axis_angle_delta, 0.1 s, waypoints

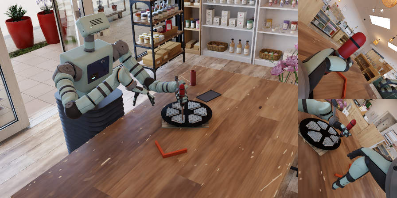R 542 -100 217, 1 0 -100, 82 57 1, 81, tips 13 -11 103, 18 87 105, 3 89 105. L 652 43 193, -8 -99 6, -99 9 8, 0, tips 29 -53 87, 16 -30 59, 5 -30 57. Base. Camera 1442 -1170 1007, -55 68 -48, 80 60 -7

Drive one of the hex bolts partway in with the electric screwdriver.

right position: 0.0 0.0 0.0; thumb: 0.0 0.0 0.0; index: 0.0 0.1 -0.1; middle: 0.0 0.0 0.0
left position: 0.0 -0.2 -0.2; rotation: 0.71 -0.33 -0.63 0.6; thumb: -0.1 -0.2 -0.1; index: 0.2 -0.8 -1.3; middle: 0.0 -0.8 -1.0
base: 0.0 0.0 0.0
